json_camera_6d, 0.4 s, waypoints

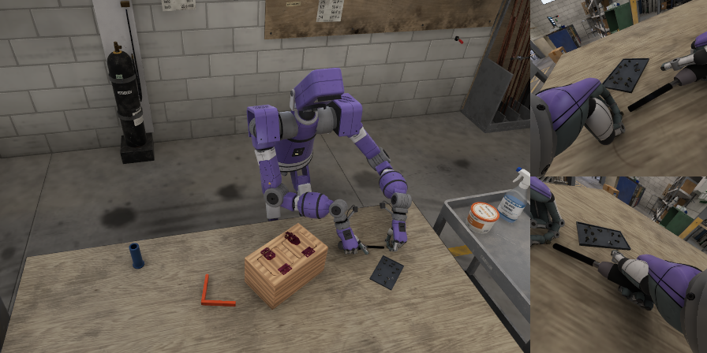R 379 341 1784, 10 74 67, 29 62 -73, 0, tips 64 96 79, 21 33 77, 6 27 62, -11 25 63. L 551 322 1807, -30 78 56, -19 -62 76, 0, tips 18 -41 105, 19 -55 107, 7 -44 63, -10 -43 56. Base. Camera 1386, 3 -76 -64
{"right": {"position": [0.379, 0.341, 1.784], "rotation": [0.950, -0.271, 0.153, 0.294, 0.619, -0.729], "gripper": 0.000, "thumb": [0.064, 0.096, 0.079], "index": [0.021, 0.033, 0.077], "middle": [0.006, 0.027, 0.062], "ring": [-0.011, 0.025, 0.063]}, "left": {"position": [0.551, 0.322, 1.807], "rotation": [-0.936, -0.118, -0.332, -0.193, -0.618, 0.763], "gripper": 0.000, "thumb": [0.018, -0.041, 0.105], "index": [0.019, -0.055, 0.107], "middle": [0.007, -0.044, 0.063], "ring": [-0.010, -0.043, 0.056]}, "base": [0.000, 0.000, 0.000]}

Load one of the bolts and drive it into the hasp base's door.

{"right": {"position": [0.387, 0.338, 1.785], "rotation": [0.951, -0.267, 0.156, 0.294, 0.619, -0.729], "gripper": 0.000, "thumb": [0.065, 0.095, 0.080], "index": [0.021, 0.032, 0.071], "middle": [0.005, 0.030, 0.060], "ring": [-0.011, 0.028, 0.058]}, "left": {"position": [0.551, 0.322, 1.808], "rotation": [-0.936, -0.118, -0.332, -0.193, -0.618, 0.763], "gripper": 0.000, "thumb": [0.018, -0.040, 0.105], "index": [0.019, -0.056, 0.107], "middle": [0.007, -0.045, 0.063], "ring": [-0.010, -0.043, 0.056]}, "base": [0.000, 0.000, 0.000]}
